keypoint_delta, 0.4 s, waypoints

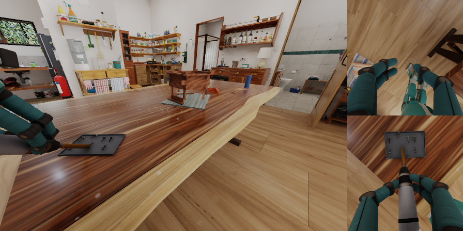R -249 127 163, 5 95 31, 100 -6 1, 20, tips 0 -20 145, 12 17 146, -12 18 146. L -597 -59 -229, 0 100 0, 21 0 98, 33, tips 0 26 146, 12 -24 147, -12 -24 146. Base. Head -44 25. Camera 232, 0 42 91, 100 0 0

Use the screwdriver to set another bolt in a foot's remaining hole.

R500500513515499500486501500t500525488i500481492m500478491 L500499500499500495501500504t500500500i500500500m500500500
